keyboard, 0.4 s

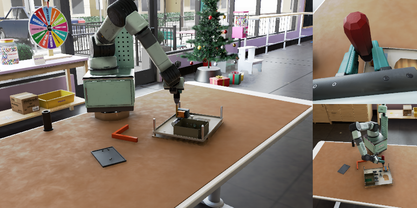R 92 402 1518, 18 55 82, 98 0 -21, 31. Camera 572, -1 30 95, 100 2 0

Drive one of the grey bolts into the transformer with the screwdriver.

> a1 r18 x31
